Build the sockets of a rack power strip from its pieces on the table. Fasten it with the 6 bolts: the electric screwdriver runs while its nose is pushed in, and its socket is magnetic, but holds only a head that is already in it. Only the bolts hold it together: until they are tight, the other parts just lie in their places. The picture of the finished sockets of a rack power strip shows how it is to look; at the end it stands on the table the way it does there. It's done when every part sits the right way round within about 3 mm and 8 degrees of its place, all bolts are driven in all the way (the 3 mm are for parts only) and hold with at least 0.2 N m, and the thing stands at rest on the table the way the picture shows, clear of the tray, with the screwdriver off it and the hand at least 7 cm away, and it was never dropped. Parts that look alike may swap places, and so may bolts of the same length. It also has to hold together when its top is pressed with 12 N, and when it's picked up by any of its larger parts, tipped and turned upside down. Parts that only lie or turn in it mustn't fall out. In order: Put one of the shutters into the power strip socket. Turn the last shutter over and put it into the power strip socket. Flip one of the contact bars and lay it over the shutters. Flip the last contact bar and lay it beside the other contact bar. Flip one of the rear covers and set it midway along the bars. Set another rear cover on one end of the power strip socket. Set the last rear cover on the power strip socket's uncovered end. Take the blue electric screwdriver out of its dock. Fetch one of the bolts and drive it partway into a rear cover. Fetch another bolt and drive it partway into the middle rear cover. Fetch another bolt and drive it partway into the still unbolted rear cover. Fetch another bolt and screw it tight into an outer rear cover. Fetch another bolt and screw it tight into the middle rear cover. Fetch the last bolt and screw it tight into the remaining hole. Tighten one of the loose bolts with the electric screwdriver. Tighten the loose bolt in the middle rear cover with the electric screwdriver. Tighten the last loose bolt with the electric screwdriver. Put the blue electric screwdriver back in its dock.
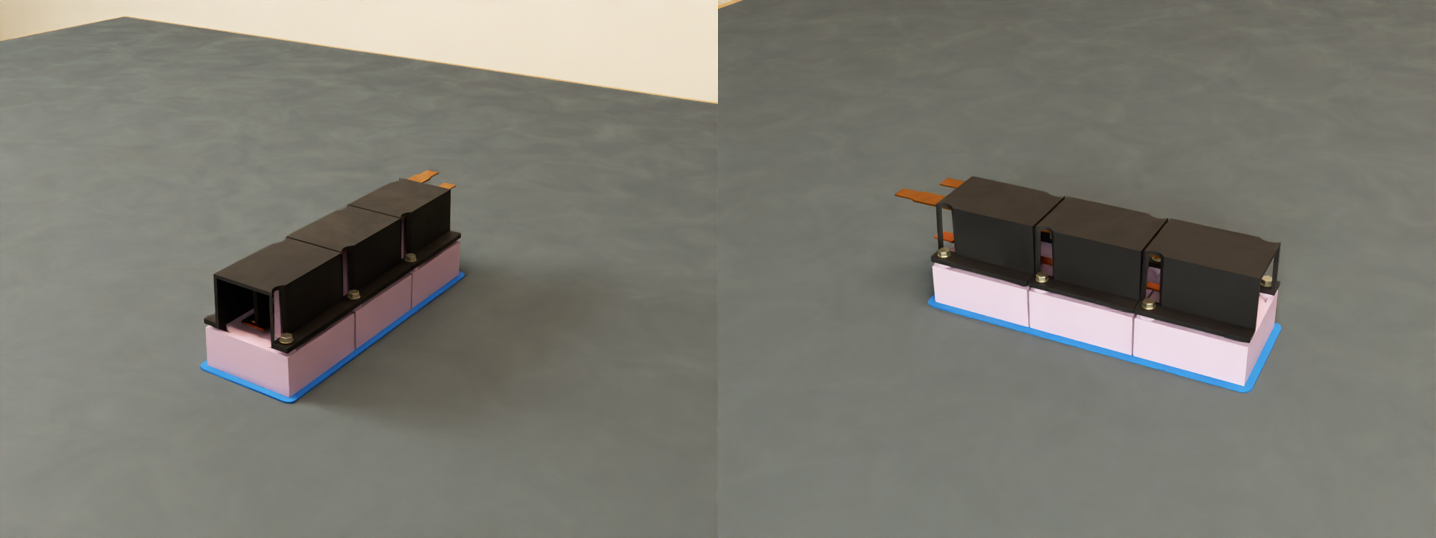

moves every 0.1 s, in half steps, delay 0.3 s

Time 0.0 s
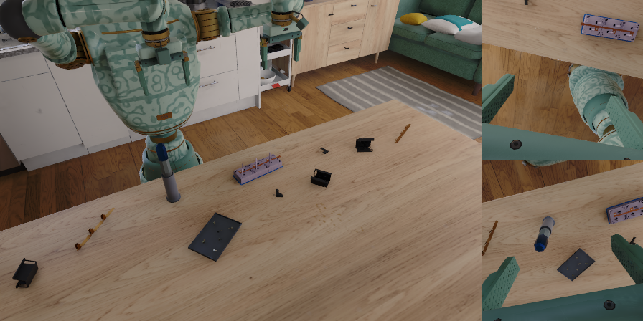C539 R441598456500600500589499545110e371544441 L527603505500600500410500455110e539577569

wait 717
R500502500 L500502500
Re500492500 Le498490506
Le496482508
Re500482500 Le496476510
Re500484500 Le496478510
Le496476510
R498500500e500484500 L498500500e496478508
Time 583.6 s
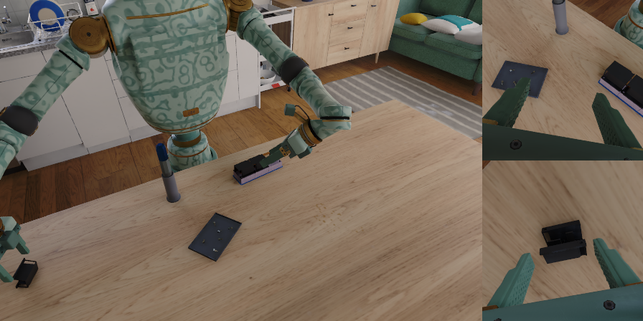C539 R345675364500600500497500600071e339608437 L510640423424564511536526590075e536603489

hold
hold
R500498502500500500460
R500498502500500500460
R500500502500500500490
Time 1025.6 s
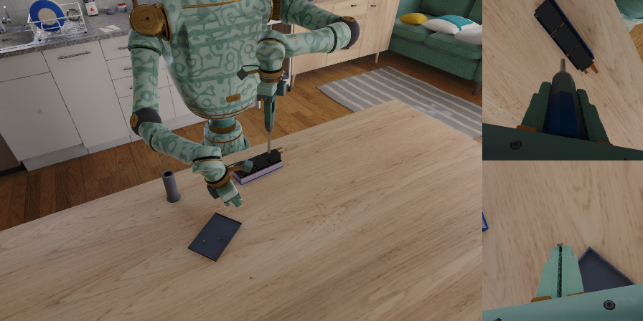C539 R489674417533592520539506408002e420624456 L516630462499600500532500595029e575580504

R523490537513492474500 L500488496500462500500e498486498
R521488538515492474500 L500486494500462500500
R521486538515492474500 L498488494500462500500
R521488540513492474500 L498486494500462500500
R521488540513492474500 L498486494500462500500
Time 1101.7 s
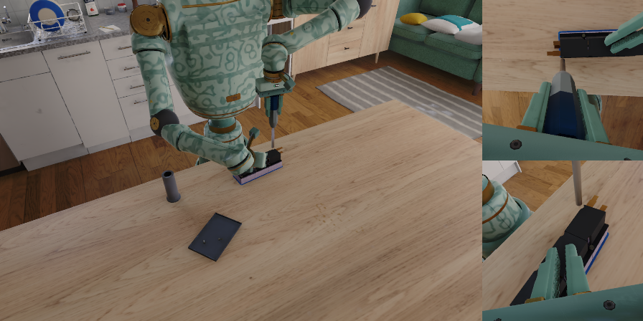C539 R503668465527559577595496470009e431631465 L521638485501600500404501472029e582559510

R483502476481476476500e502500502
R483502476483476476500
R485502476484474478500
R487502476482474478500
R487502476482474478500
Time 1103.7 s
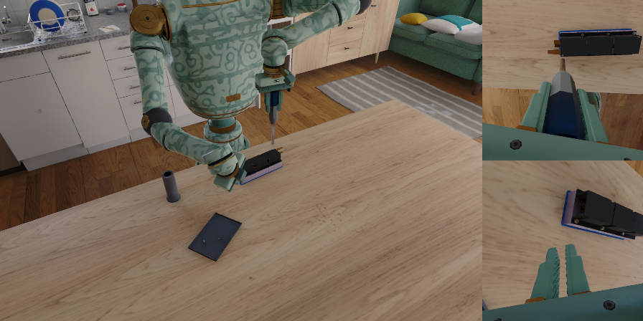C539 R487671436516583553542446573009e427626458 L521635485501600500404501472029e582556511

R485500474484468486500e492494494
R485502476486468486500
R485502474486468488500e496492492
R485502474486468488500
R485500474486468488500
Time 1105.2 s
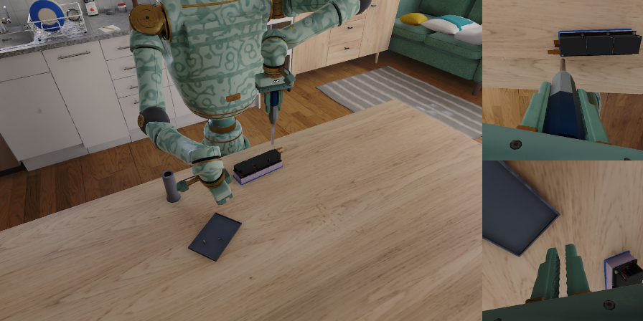C539 R476672415508595530447479582009e426624456 L521635485501600500404501472029e582556511

R483498474488464496500
R485500476488466496500
R485502476488464496500
R485500476490464498500
R483498476490464498500
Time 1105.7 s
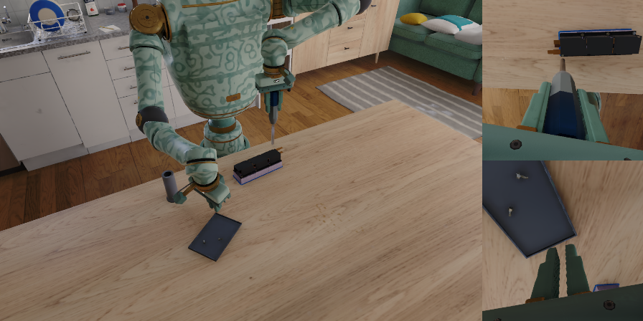C539 R472672408504598521421490561009e425623455 L521635485501600500404501472029e582556511

R483498476490464498500
R483500474488464498500
R485500474488464498500
R485500474490464498500
R485500474490464498500
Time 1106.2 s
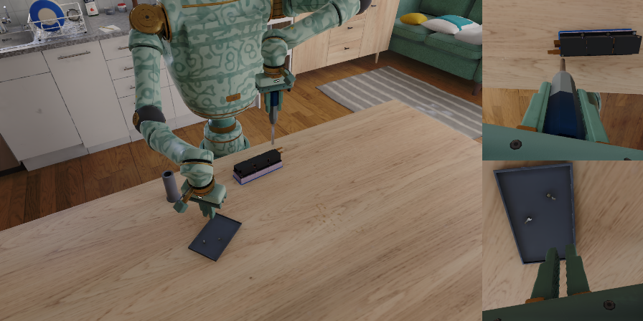C539 R468672401501599513405497532009e423621453 L521635485501600500404501472029e582556511

R485502474490464498500
R490510482492474498500
R494520490494486500500
R498520498
R500508500
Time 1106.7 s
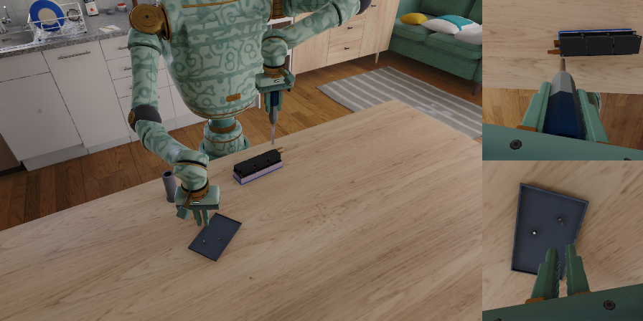C539 R464673394500600503400500498009e421620452 L521635485501600500404501472029e582556511

hold
hold
hold
hold
hold
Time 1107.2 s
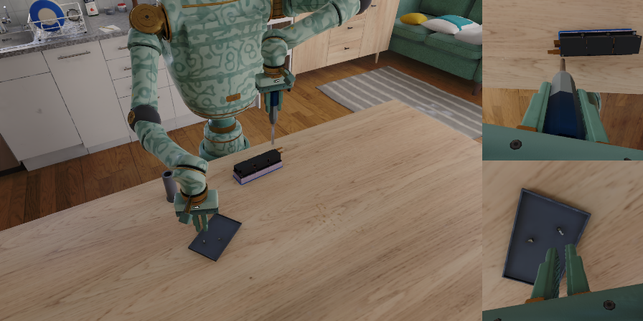C539 R464676393500600501400500492009e421620452 L521635485501600500404501472029e582556511

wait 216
R500502500500496500500
R498510500500490500500
R498516498500484500500
R498522498500476500500
R498526496500472500500
R498528496500472500500
R498526498500476498500
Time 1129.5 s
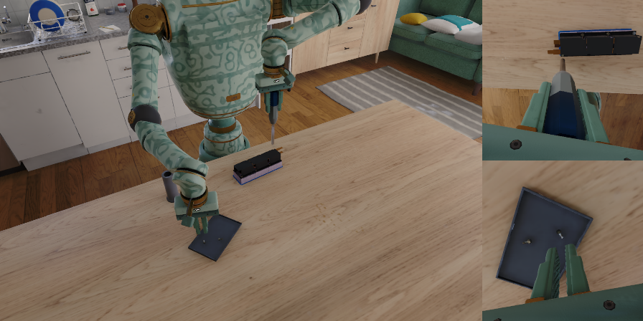C539 R463679393499600501401500483009e421620452 L521635485501600500404501472029e582556511

R498524500498486498500
R498520502498494500500
R500510502
R500504502
hold
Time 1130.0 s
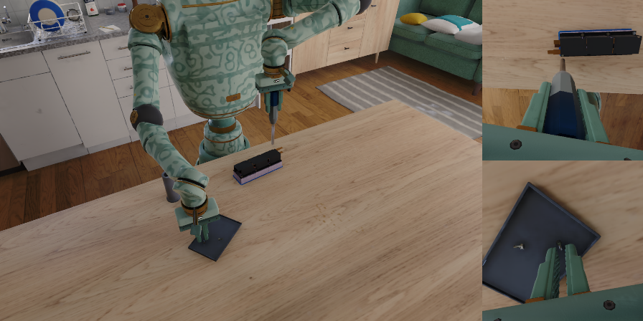C539 R463686392500600500407500464009e423620452 L521635485501600500404501472029e582556511

hold
R500498500500500500503
R500498500500500500503
R500498500500500500496
R500498500500500500494
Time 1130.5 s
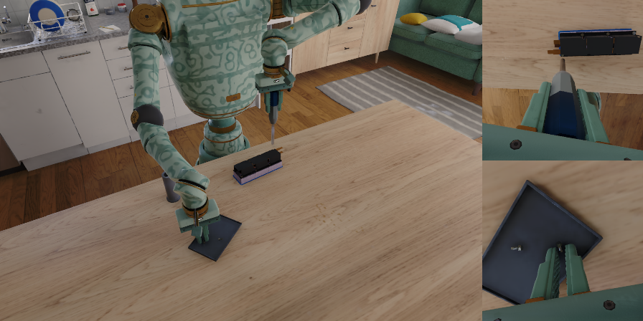C539 R463687392500600500407500463009e423620452 L521635485501600500404501472029e582556511

hold
hold
R498500502500500500495
hold
hold
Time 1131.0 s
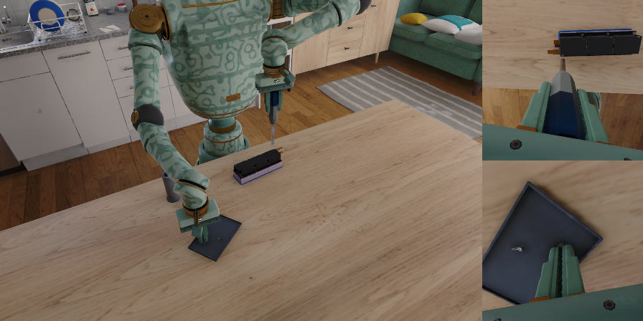C539 R463687392500600500407500463003e423620452 L521635485501600500404501472029e582556511

hold
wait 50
R500488502 L500496498500502500500
R500472502 L498494492500506500500
R506456508496498496500 L496490488500510500500
R512444520492496492500 L496488484500512500500
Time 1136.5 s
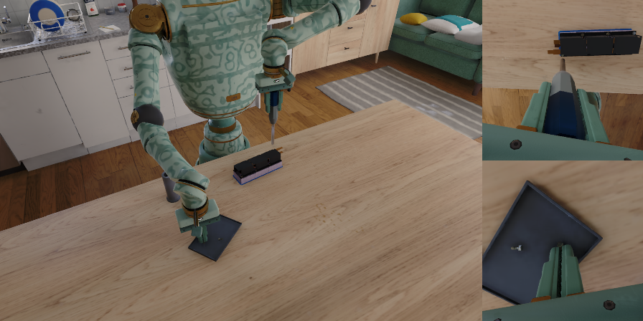C539 R463687392500600500407500463002e423620452 L521635485501600500404501472029e582556511

R521450534486492488500e457530529 L496486482500514500500
R533472545480490482500 L496486480498516500500
R539490553476488481500 L496486482498516500500
R541494555474488479500 L496484482500516500500
R543492559473488477500 L496484482500516500500
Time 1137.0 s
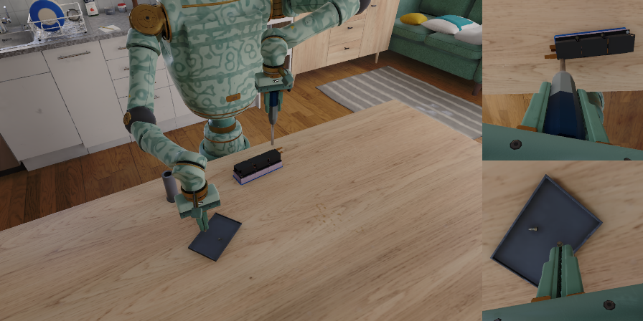C539 R466676396505600493408502460002e415623455 L520633481500600501402501481029e581556510

R541490559475488477500 L496484482500514500500
R541490559474488479500 L496486482500514500500
R541488557474488479500e471524555 L496486482500516500500
R539486557474488479500 L496486482498516500500
R537486557474486479500 L494486480498516500500
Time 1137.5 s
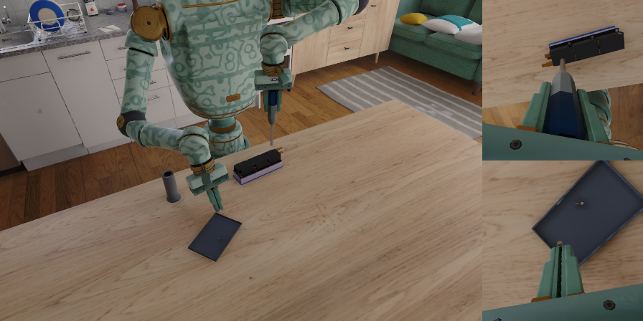C539 R475674409523594474413508451002e403632469 L519630477500600500400500495029e579556508

R537486555474486479500 L494486480500514500500
R539486555473488477500 L496484482500514500500
R541486557473488477500e487518560 L496484482500516500500
R537486557474488479500 L496484482500516500500
R537486559472488479500 L496486480500516498500
